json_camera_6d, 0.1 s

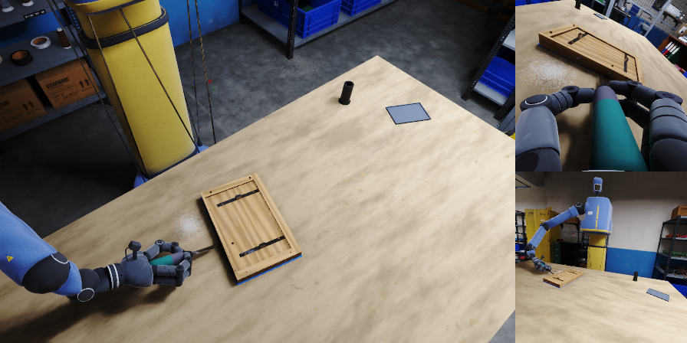R -199 234 959, 81 -13 57, 57 42 -71, 16, tips 0 -20 157, 15 19 159, -15 19 158. Base. Camera 954, 1 -60 -80
{"arm": {"position": [-0.199, 0.234, 0.959], "rotation": [0.148, -0.899, -0.413, 0.570, 0.419, -0.707], "gripper": 0.016, "thumb": [0.000, -0.020, 0.157], "index": [0.015, 0.019, 0.159], "middle": [-0.015, 0.019, 0.158]}, "base": [0.000, 0.000, 0.000]}

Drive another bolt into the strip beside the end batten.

{"arm": {"position": [-0.207, 0.236, 0.955], "rotation": [0.148, -0.900, -0.410, 0.570, 0.416, -0.708], "gripper": 0.002, "thumb": [0.000, -0.007, 0.149], "index": [0.015, 0.009, 0.155], "middle": [-0.015, 0.007, 0.152]}, "base": [0.000, 0.000, 0.000]}
